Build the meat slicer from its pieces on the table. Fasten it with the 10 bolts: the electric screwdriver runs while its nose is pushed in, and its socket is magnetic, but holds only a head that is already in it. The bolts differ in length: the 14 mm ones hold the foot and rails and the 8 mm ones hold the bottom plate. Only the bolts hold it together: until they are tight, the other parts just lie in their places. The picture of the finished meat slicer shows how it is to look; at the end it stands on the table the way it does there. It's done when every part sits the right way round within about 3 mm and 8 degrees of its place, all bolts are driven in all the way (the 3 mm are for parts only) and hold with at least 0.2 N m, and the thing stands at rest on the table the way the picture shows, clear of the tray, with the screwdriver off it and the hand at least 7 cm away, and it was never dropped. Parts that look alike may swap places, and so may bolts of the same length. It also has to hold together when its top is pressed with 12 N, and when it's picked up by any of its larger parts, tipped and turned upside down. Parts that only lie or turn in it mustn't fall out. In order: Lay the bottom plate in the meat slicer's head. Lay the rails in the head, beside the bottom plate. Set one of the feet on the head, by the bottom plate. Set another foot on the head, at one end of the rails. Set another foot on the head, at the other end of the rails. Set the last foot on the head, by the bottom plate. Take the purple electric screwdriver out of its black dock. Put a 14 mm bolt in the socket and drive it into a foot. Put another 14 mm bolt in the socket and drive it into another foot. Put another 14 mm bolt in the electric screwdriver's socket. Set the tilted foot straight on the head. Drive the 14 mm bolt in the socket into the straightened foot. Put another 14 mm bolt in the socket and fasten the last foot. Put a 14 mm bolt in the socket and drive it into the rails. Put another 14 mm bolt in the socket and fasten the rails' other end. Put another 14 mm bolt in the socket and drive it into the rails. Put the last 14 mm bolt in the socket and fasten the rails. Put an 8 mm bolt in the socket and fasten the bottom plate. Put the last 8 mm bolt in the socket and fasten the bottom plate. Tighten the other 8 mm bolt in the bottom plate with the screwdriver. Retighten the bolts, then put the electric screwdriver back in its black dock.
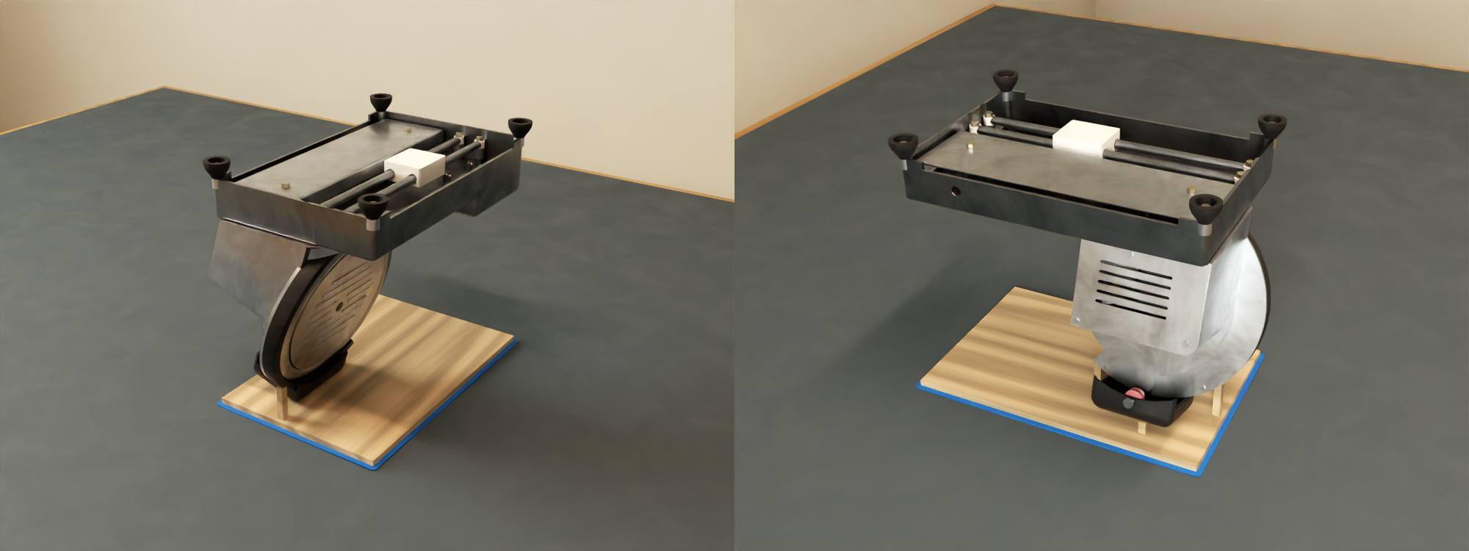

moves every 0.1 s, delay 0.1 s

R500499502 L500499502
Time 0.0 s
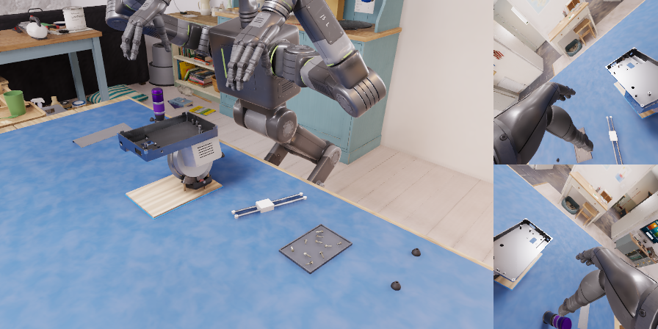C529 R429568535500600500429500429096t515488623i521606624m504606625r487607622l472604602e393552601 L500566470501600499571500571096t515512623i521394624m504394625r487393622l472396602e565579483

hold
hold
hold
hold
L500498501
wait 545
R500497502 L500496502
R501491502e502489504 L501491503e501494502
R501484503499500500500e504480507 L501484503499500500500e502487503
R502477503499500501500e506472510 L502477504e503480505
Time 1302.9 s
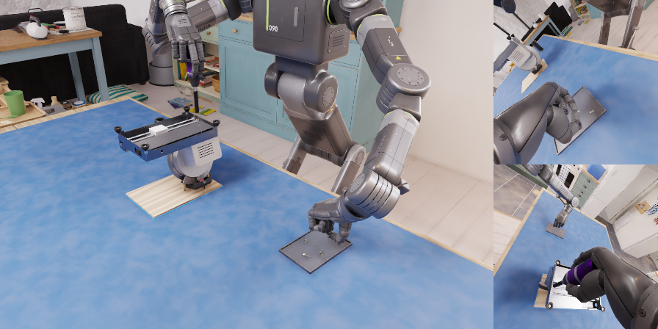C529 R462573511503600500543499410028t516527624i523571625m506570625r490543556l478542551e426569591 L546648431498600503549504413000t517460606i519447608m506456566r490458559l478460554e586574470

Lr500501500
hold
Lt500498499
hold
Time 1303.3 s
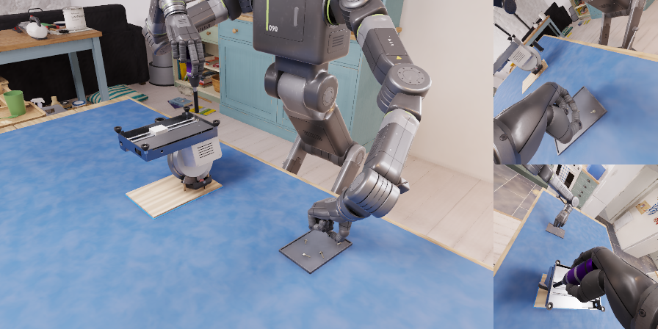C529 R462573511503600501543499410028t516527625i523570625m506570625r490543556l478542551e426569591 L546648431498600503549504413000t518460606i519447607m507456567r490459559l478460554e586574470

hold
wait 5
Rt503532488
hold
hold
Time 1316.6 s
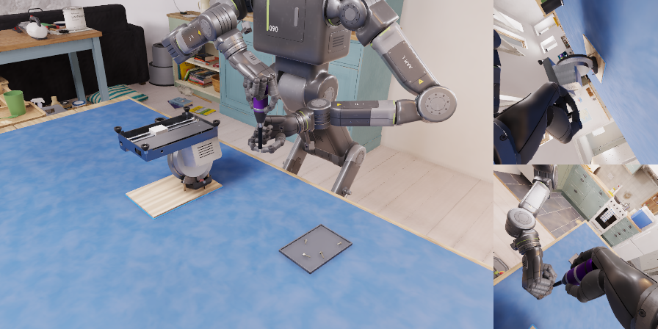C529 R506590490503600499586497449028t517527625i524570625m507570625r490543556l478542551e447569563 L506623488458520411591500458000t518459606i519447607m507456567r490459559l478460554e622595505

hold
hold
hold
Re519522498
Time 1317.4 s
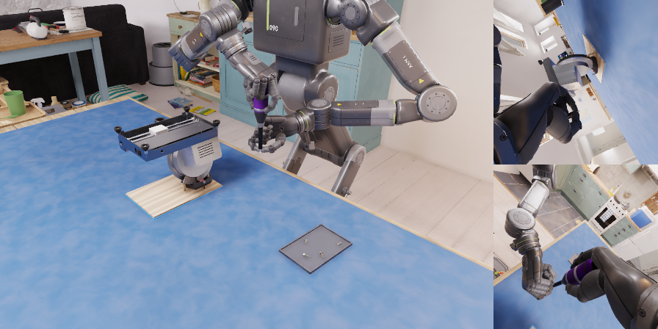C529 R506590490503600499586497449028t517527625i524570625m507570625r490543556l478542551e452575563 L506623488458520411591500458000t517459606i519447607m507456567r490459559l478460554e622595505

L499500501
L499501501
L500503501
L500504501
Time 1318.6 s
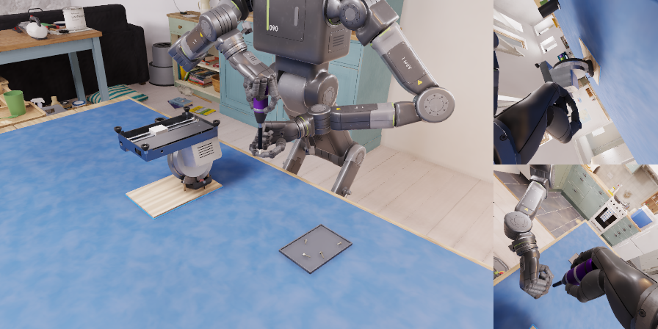C529 R506590490503600499586497449028t518527625i524570625m506569625r490543556l478542551e452575563 L507627489458520411591500458000t517459605i519448607m507456567r490459559l478460554e623597508

hold
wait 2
L500499501
hold
Rt501532488
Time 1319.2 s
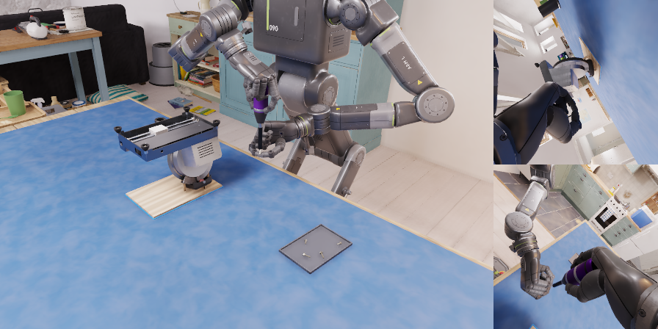C529 R506590490503600499586497449028t518527625i524570625m506569625r490543556l478542551e452575563 L506627488458520411591500458000t517459605i519448607m507456567r490459559l478460554e622597508

hold
hold
L500499501
hold
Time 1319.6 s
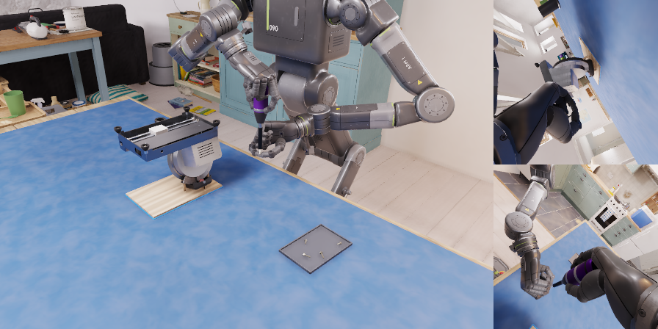C529 R506590490503600499586497449028t517527625i524570625m506570625r490543556l478542551e452575563 L506627488458520411591500458000t517459605i519448607m507456567r490459559l478460554e622597508

L501499503
L502500504
hold
L500500502
hold
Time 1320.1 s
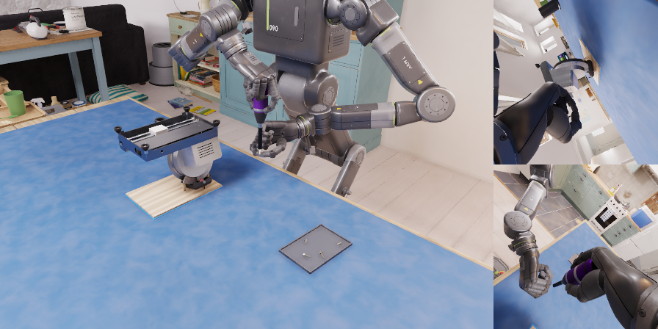C529 R506590490503600499586497449028t517527625i524570625m506570625r490543556l478542551e452575563 L507627489458520411591500457000t517459605i519448607m507456567r490459559l478460554e623596508

hold
hold
hold
hold
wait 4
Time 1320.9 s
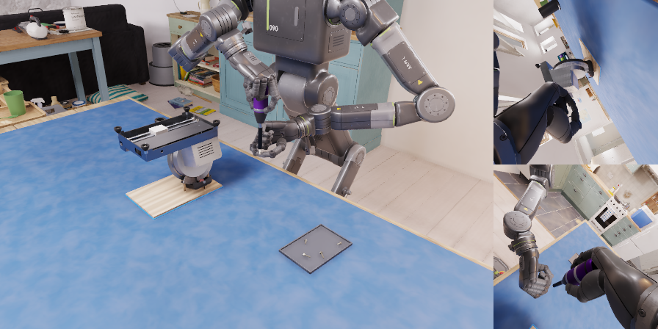C529 R506590490503600499586497449028t517527625i524570625m506570625r490543556l478542551e452575563 L507627489458520411591500458000t517459605i519448607m507456567r490459559l478460554e623597508

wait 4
Rm500484494
hold
hold
hold
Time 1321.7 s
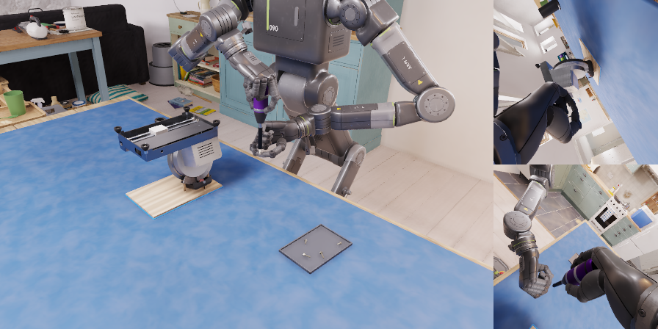C529 R506590490503600499586497449028t517527625i524570625m506570625r490543556l478542551e452575563 L507627489458520411591500458000t517459605i519448607m507456567r490459559l478460554e623597508

hold
hold
hold
hold
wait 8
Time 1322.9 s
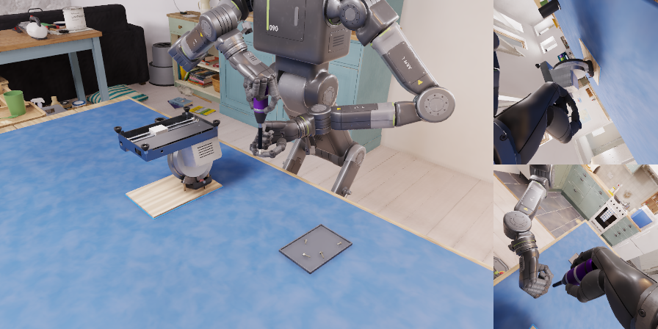C529 R506590490503600499586497449028t517527625i524570625m506570625r490543556l478542551e452575563 L507627489458520411591500458000t517459605i519448607m507456567r490459559l478460554e623597508

hold
hold
hold
hold
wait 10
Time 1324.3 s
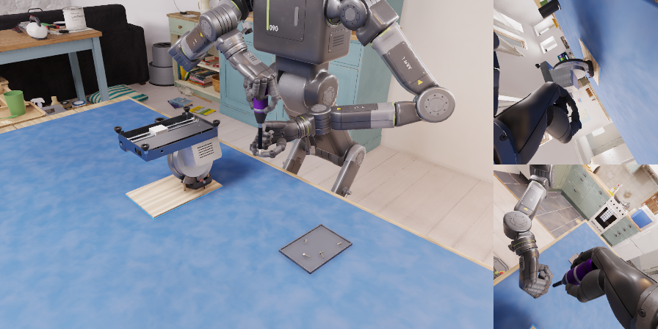C529 R506590490503600499586497449028t517527625i524570625m506570625r490543556l478542551e452575563 L507627489458520411591500458000t517459605i519448607m507456567r490459559l478460554e623597508

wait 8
R499497501 L500499501i500500499m500500501r500500501l501500501
R498494501499501499500e495495501 L502498502501499501500t500503500i499496500m500500502r500500502
R492490501497503498500e488492505 L506499499504497502500t500507501i499493501m500499504r500501505l500501504
R483485502494505496500 L510501493508495504500t500508501i499492501m500499504r500500504
R473481502491508493500e478504521 L514503483513491507500m500499503l500500503
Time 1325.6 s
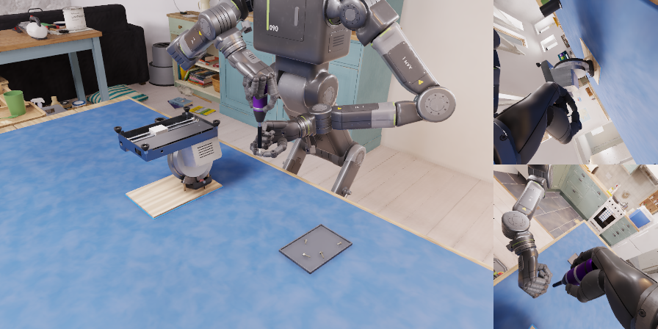C529 R505589489504600497585496447028t517527625i524570625m506570625r490543556l478542551e449573564 L508627489460521411591502459000t517461606i519445607m507456569r490459562l479460555e624596509

R463479502487512489500 L517505473518487510500m500500502r500500502l500500502
R454478502485516487500 L520506464523484513500
R449477502485517486500 L522507458525482513500m500501501
R449475500487517487500 L522507455526480513500m500501501r500500501e506489495
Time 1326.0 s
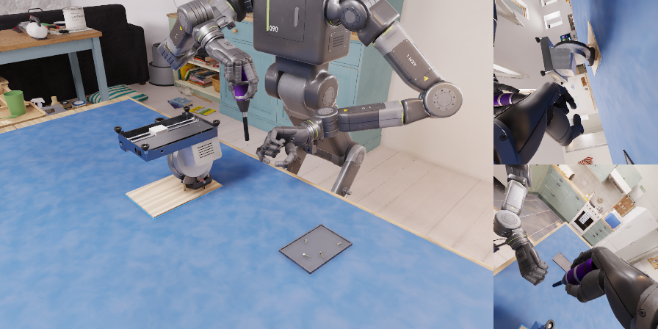C529 R492581489515597480574476437028t517527625i524570625m506570625r490543556l478542551e440577575 L515630480469538413595522476004t517467606i518439607m507455572r490459565l478461559e628593510

R450473499489517487500 L520506454526479512500
R451472498493516489500 L519504453525477511500m500500501
R452472497497515492500 L518504453525476510500
R452472495502515495500 L516502454524476509500e493493482
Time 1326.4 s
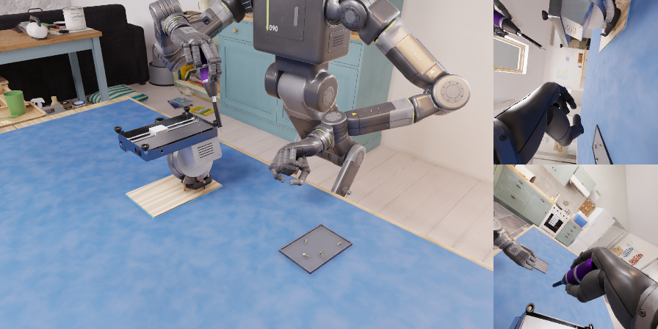C529 R472571488524589461552454427028t517527625i524570625m506569625r490543556l478542551e435581586 L524634462484564425591540515004t517467606i518439607m507456573r490459566l478461559e629590507

R451475494507514497500 L515503454525475508500
R450481492512513500500 L514503455525475507500
R449488491515512503500 L515503457525476506500
R449496491517512505500 L515504460525478506500
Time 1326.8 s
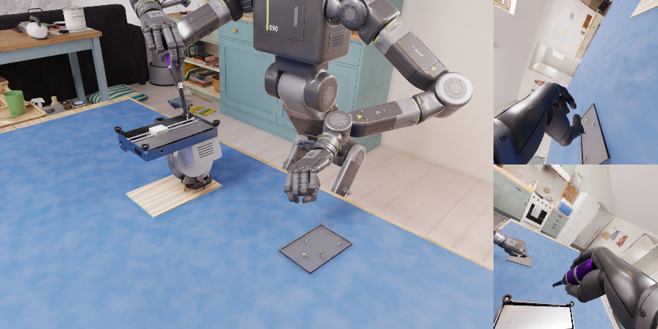C529 R452562485521591464535459416028t517527625i524570625m506569625r490543556l478542551e430572585 L531636444498585448573537557004t517467606i518439607m507456574r490459566l478461559e626587499

R448502490519511507500 L516505461526478506500
R452508491518509508500t502532488 L515508466524481505500
R458513493515508508500 L514510472520484504500
R469516496511506507500 L511512481515489503500
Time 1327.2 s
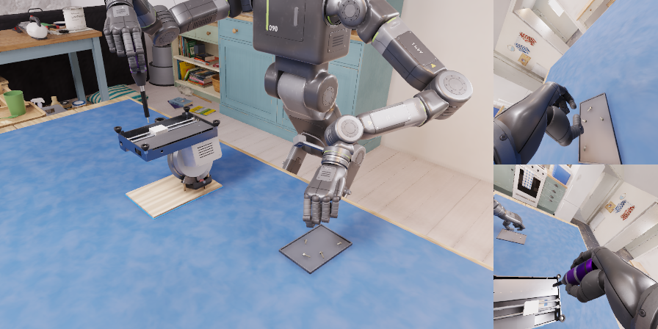C529 R432564481510599486524484404028t517527625i524570625m506570625r490543556l478542551e429557578 L537640429501598480550517585004t517467606i518439607m507456574r490459566l478461559e621584491

R479515498507504505500 L508512489510493502500
R489512500504502503500 L505511495505496501500
R496509501 L502508499502498500500
R500505501500500501500 L500505501
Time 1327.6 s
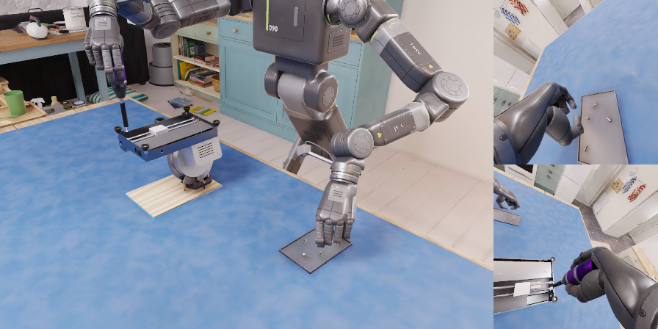C529 R422571480503600498518497402028t517527625i524570625m506570625r490543556l478542551e431552574 L541645423500600496539504592004t517467606i518439607m507456574r490459566l478461559e617584489

R500501501
hold
Rt503532488
hold
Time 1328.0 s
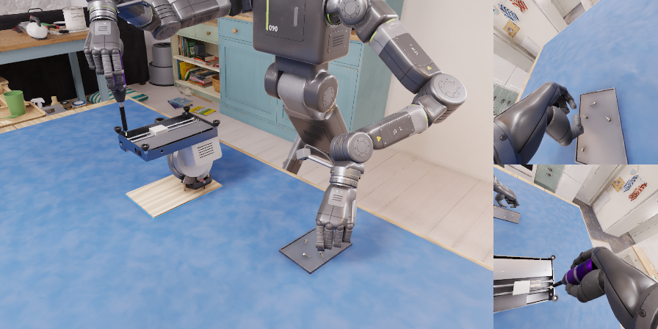C529 R421573479502600498518498402028t517527625i524570625m506570625r490543556l478542551e431553574 L541647423500600496538503592004t517467606i518439607m507456574r490459566l478461559e616585489

hold
hold
hold
hold
Rt502532488
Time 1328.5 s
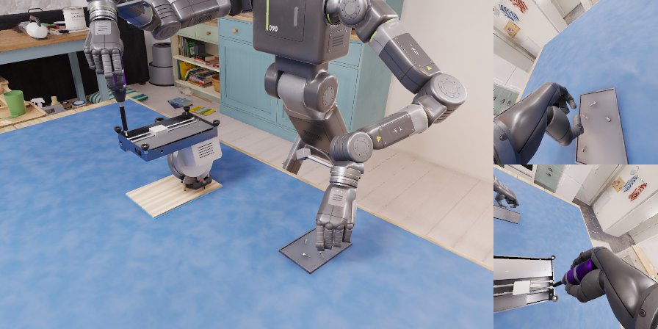C529 R422572479502600498518498402028t517527625i524570625m506569625r490543556l478542551e431553574 L541647423500600496538504592004t517467606i518439607m507456574r490459566l478461559e616585489

hold
hold
hold
hold
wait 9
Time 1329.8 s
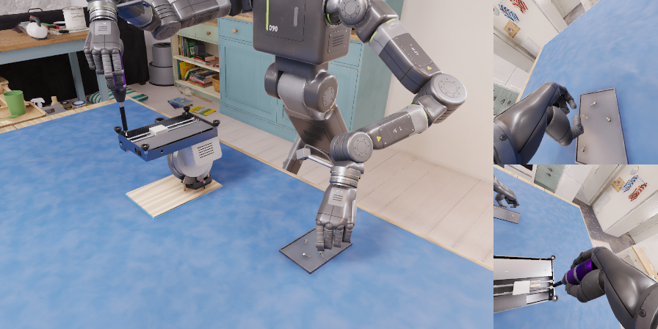C529 R422572479502600498518498402028t517527625i524570625m506569625r490543556l478542551e431553574 L541647423500600496538504592004t517467606i518439607m507456574r490459566l478461559e616585489

hold
hold
hold
hold
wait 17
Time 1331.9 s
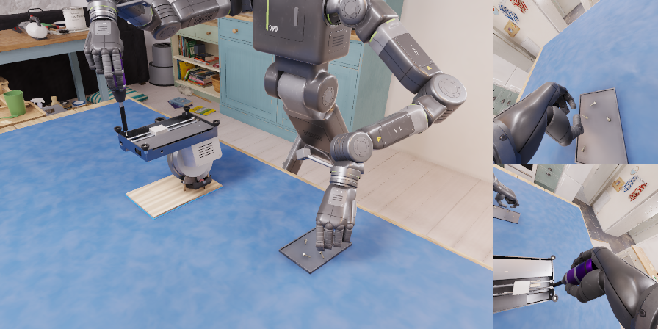C529 R422572479502600498518498402028t517527625i524570625m506569625r490543556l478542551e431553574 L541647423500600496538504592004t517467606i518439607m507456574r490459566l478461559e616585489

hold
hold
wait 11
Rt501532488
hold
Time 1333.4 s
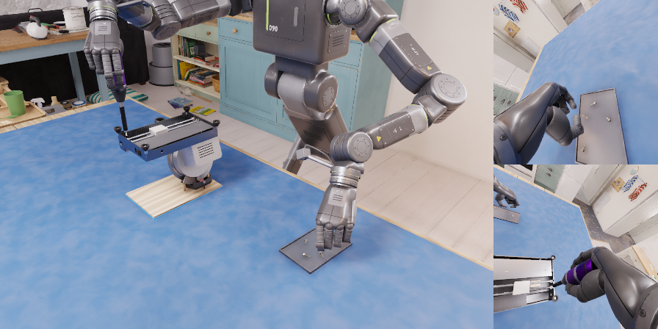C529 R422572479502600498518498402028t517527625i524570625m506569625r490543556l478542551e431553574 L541647423500600496538504592004t517467606i518439607m507456574r490459566l478461559e616585489

hold
Rt502532488
hold
hold
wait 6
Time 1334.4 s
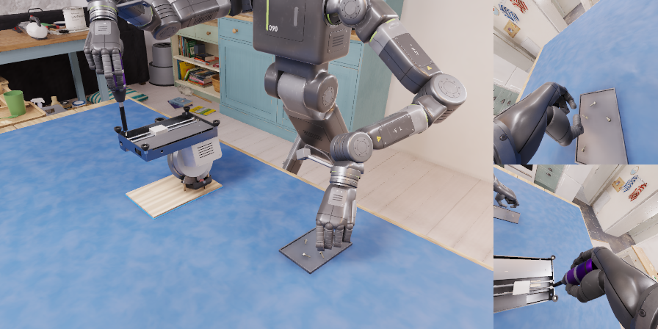C529 R422572479502600498518498402028t517527625i524570625m506570625r490543556l478542551e431553574 L541647423500600496538504592004t517467606i518439607m507456574r490459566l478461559e616585489

Rt503532488
hold
hold
hold
hold
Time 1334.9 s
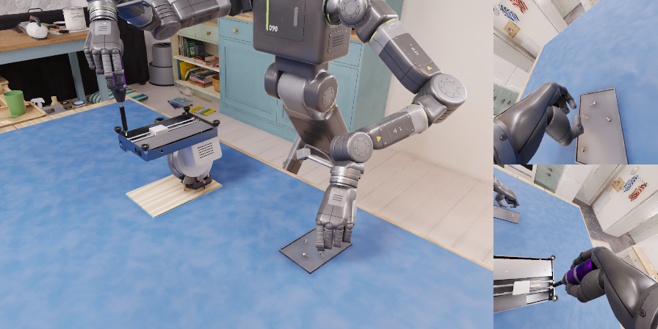C529 R422572479502600498518498402028t517527625i524570625m506569625r490543556l478542551e431553574 L541647423500600496538504592004t517467606i518439607m507456574r490459566l478461559e616585489

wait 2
R500500502
R500502502500500501500m499485494
R500503503
R500501502i498483494
hold
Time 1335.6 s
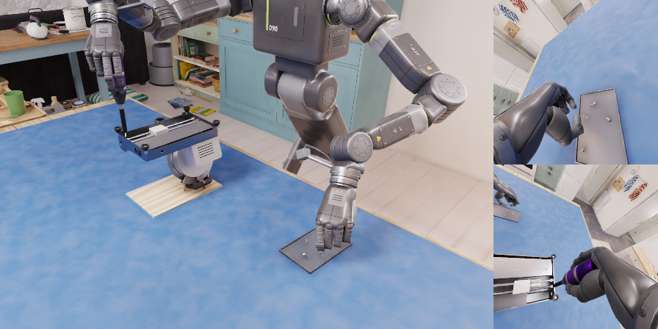C529 R421574480501600498518498402028t517527625i524570625m505569625r490543556l478542551e431554574 L541647423500600496538504592004t517467606i518439607m507456574r490459566l478461559e616585489

Rt502532488
R501498502
hold
R500499502
R500499502
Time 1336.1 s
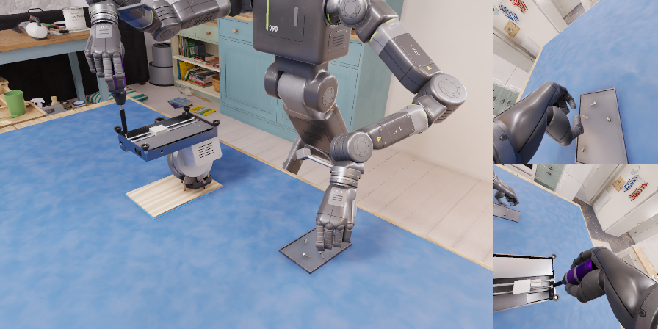C529 R422574480501600498518498402028t517527625i524570625m505569625r490543556l478542551e431554574 L541647423500600496538504592004t517467606i518439607m507456574r490459566l478461559e616585489

hold
R500499502
hold
hold
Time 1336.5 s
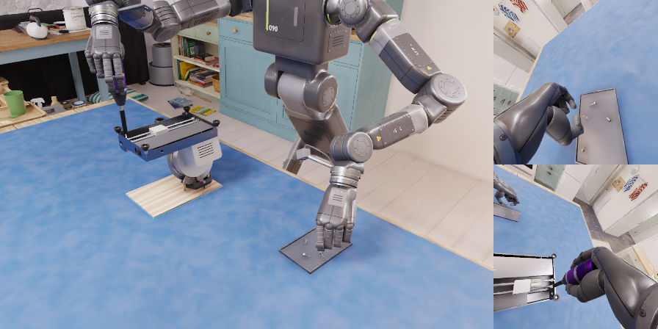C529 R421575480501600498518498402028t517527625i524570625m505569625r490543556l478542551e431554574 L541647423500600496538504592004t517467606i518439607m507456574r490459566l478461559e616585489

R500498501
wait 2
R501499502
hold
R500498502
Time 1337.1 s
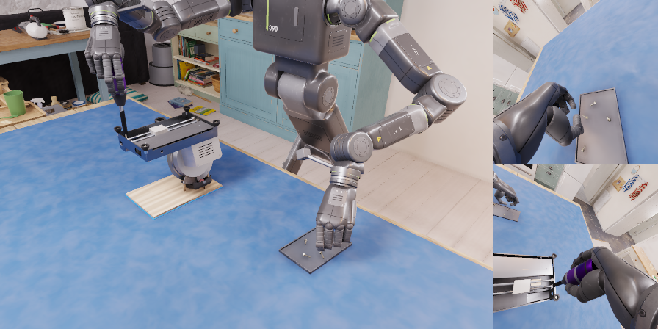C529 R422575480501600498518498402028t517527625i524570625m505569625r490543556l478542551e431555574 L541647423500600496538504592004t517467606i518439607m507456574r490459566l478461559e616585489

Ri497483495
Re509511492
hold
hold
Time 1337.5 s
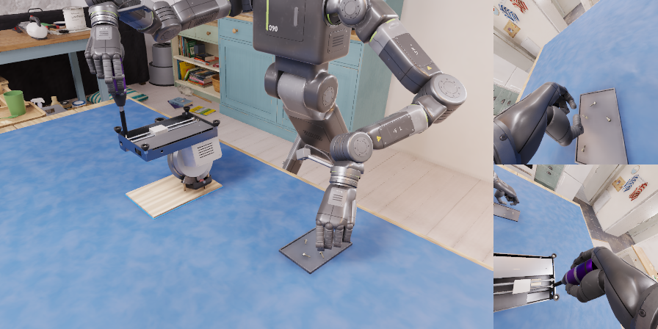C529 R421575480501600498518498402028t517527625i524570625m505569625r490543556l478542551e432556573 L540647423500600496538504592004t517467606i518439607m507456574r490459566l478461559e616585489

hold
hold
R500499502
Rt501532488
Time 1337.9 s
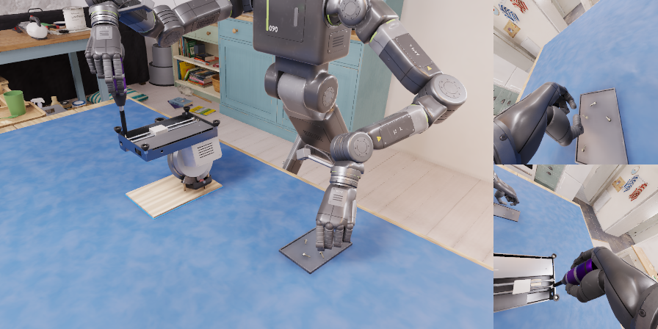C529 R422575480501600498518498402028t517527625i523570625m505569625r490543556l478542551e433558572 L541647423500600496538504592004t517467606i518439607m507456574r490459566l478461559e617585489

hold
hold
hold
hold
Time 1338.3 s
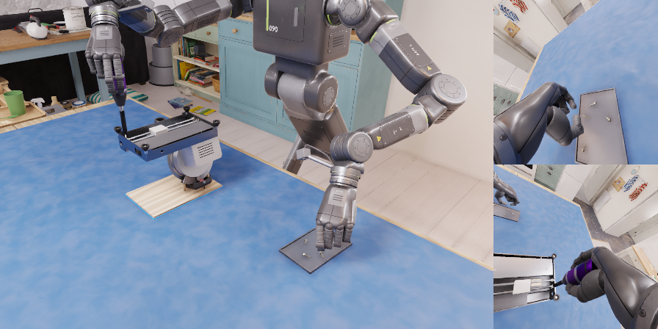C529 R422575480501600498518498402028t517527625i523570625m505569625r490543556l478542551e433558572 L541647423500600496538504592004t517467606i518439607m507456574r490459566l478461559e616585489

hold
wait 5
Re505504496
hold
hold
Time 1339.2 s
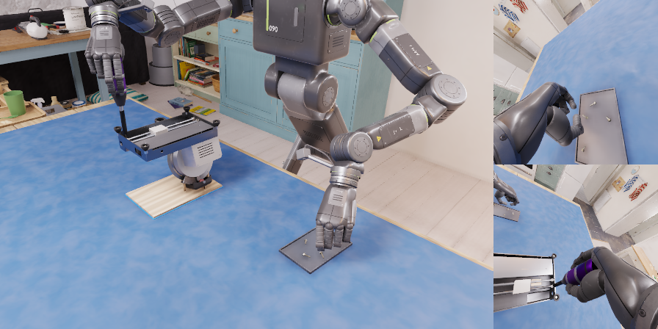C529 R421575480501600498518498402028t517527625i523570625m505569625r490543556l478542551e434558572 L541646423500600496538504592004t517467606i518439607m507456574r490459566l478461559e616585489

hold
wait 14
R499498502
R499498501
R500498500
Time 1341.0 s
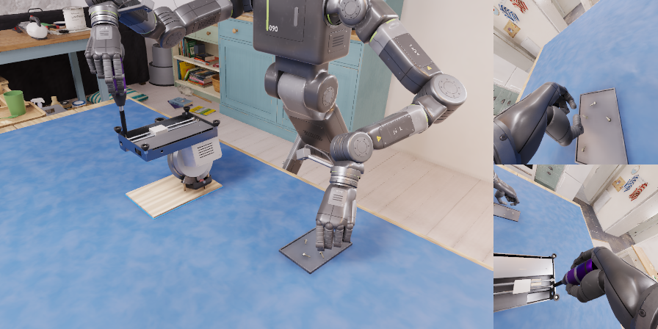C529 R421575480501600498518498402028t516527625i523570625m505569625r490543556l478542551e435559571 L541647423500600496538504592004t517467606i518439607m507456574r490459566l478461559e616585489

R502498500
R502498501
R502498503
hold
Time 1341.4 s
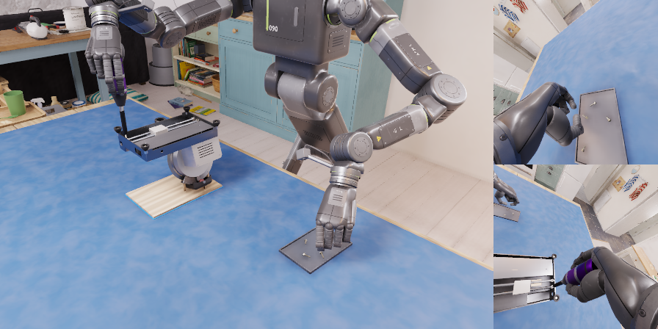C529 R422575479501600498518498402028t516527625i523570625m505569625r490543556l478542551e435558571 L540647423500600496538504592004t517467606i518439607m507456574r490459566l478461559e616585489

R500498504
R499498504
R498498503
R498498502
